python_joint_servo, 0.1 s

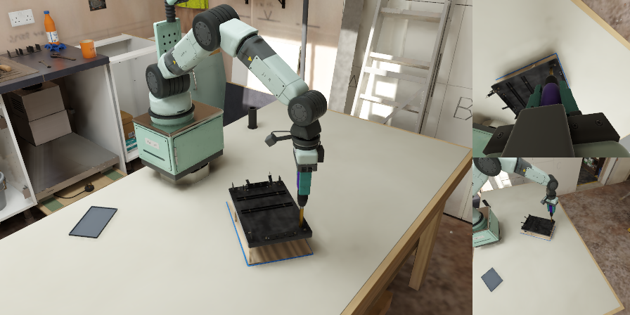R joints 11 49 11 76 -9 56 -40, 583 -81 218, 0 0 -100, 66 -75 0, 34. Camera 1074 -875 838, -59 64 -50, 75 66 -3
arm.servo_j([0.199, 0.852, 0.187, 1.333, -0.158, 0.976, -0.701])
arm.gripper.move(0.034)

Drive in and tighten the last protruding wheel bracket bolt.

arm.servo_j([0.198, 0.854, 0.185, 1.339, -0.158, 0.965, -0.698])
arm.gripper.move(0.000)
